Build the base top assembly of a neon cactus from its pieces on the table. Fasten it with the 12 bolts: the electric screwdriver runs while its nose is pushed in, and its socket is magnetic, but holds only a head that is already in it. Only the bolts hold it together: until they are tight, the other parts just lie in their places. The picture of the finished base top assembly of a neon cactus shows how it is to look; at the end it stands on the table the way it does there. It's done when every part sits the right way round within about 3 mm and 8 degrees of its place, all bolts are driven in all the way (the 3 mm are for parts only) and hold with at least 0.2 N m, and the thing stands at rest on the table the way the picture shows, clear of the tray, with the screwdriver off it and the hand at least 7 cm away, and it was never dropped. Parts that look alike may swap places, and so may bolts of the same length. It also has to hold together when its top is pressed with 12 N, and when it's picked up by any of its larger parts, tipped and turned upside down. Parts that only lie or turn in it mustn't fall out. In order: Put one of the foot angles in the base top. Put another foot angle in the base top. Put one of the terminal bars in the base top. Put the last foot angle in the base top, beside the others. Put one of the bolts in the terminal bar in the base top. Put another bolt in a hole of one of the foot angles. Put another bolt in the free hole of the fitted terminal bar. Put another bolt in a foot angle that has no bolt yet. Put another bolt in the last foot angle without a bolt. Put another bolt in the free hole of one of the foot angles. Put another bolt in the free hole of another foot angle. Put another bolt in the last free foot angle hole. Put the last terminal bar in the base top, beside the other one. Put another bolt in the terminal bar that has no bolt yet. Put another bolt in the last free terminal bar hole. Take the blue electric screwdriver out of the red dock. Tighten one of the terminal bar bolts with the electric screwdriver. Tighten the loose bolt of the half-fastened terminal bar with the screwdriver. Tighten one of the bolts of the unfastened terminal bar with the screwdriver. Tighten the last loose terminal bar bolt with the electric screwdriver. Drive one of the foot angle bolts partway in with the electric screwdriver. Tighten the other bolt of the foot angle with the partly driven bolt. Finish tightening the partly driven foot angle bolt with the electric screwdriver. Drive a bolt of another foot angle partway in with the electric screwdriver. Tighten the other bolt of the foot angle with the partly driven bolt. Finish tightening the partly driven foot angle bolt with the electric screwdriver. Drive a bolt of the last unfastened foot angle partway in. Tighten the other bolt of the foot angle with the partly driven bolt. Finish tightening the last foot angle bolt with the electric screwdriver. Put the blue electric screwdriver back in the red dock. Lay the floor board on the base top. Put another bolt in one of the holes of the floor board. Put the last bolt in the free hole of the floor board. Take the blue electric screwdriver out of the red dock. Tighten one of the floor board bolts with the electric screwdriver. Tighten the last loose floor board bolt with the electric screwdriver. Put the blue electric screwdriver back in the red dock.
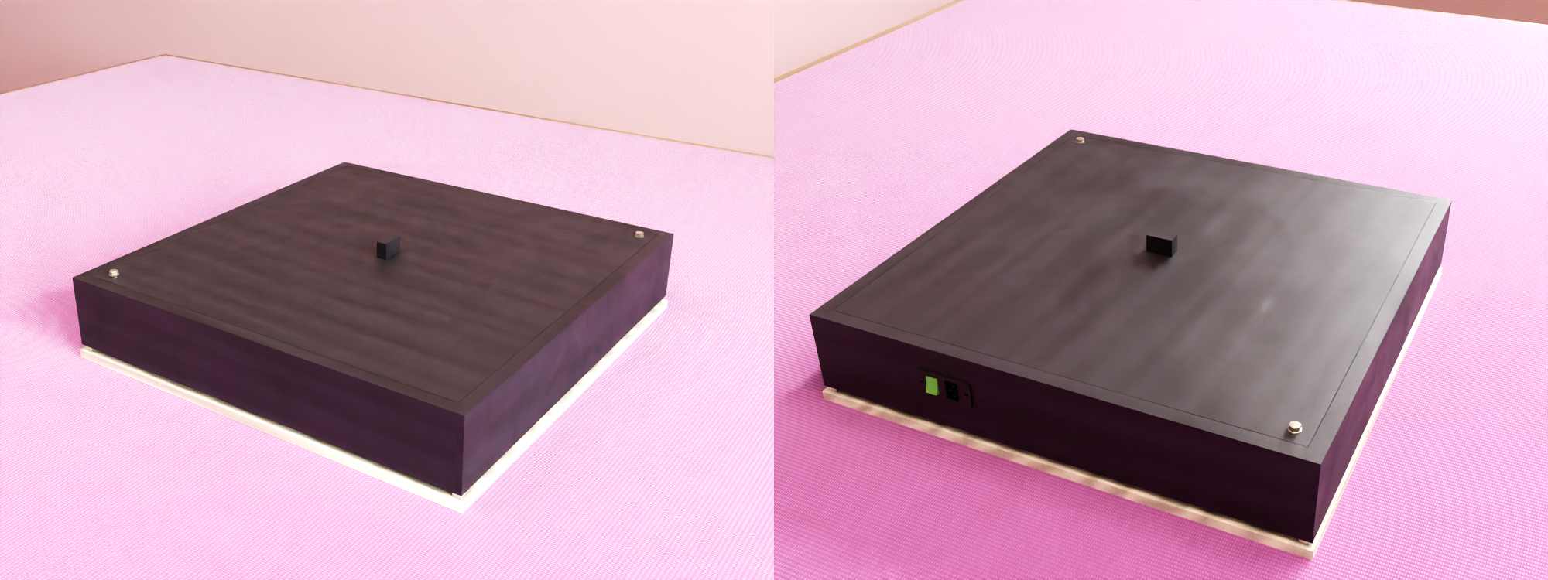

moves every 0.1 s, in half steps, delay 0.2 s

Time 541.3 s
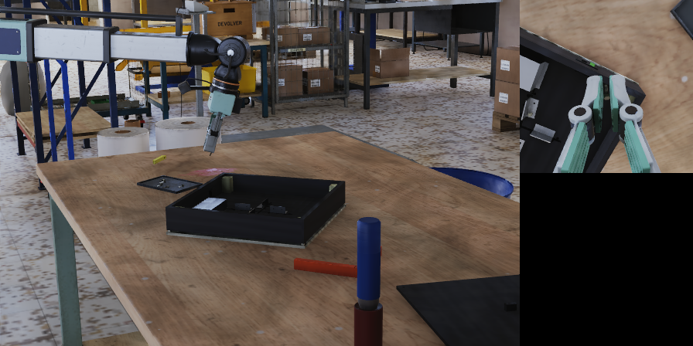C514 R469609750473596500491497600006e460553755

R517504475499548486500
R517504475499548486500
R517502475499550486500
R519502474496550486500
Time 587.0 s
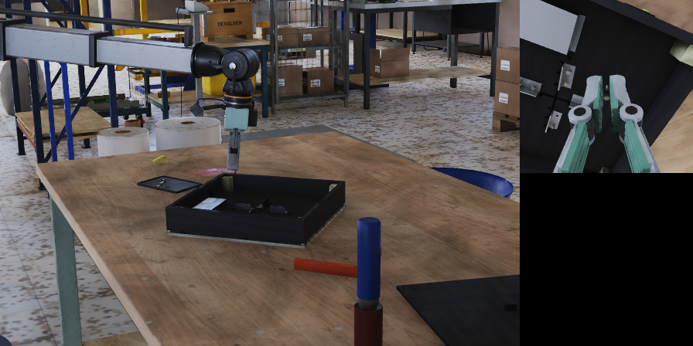C514 R482617735491600499498501600006e464558745

R527500481499548490500
R527500481498550495500
R527502481499550497500
R526502483500550500500
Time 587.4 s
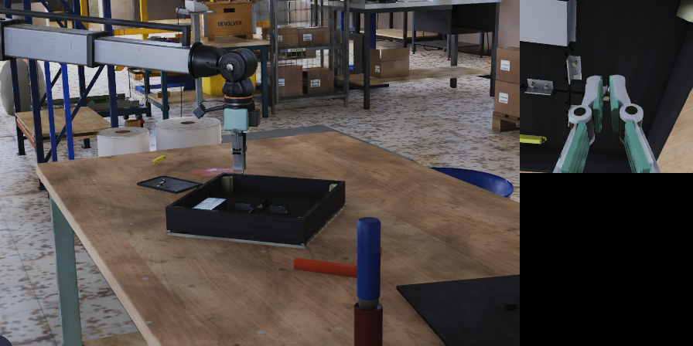C514 R486617732499600500523500597006e464558742

R526502483501550503500
R526504483502550504500
R526504483502550504500
R524504482504550505500
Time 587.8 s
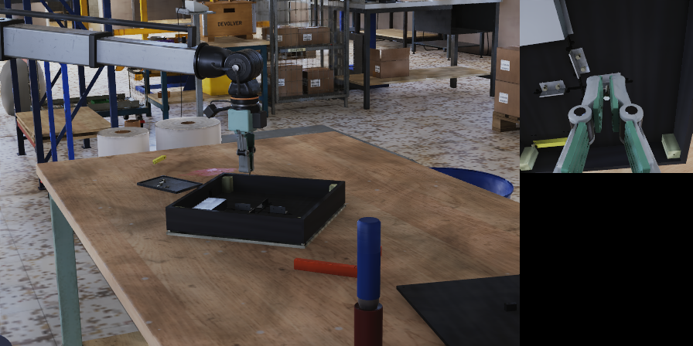C514 R490617730500600500548500588006e468558740

R524504482502550504500
R524504482502550504500
R526506483501550503500
R526506483500550500500
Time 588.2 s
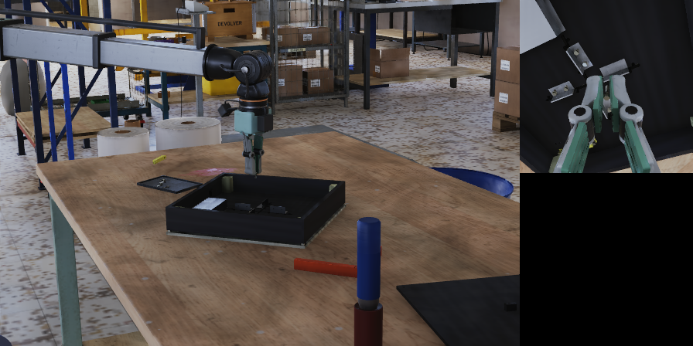C514 R494617727497600502570500572006e473559736

R526508483498550499500
R524510482495548497500
R524510482491548495500
R524512482487548495500
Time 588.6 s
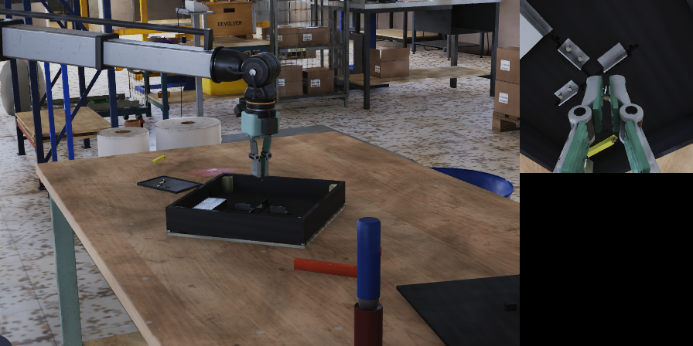C514 R497618725497600503584501554006e477560733

R524512482482548495500
R522514482480546495500
R522514482480542495500
R518516485479538497500
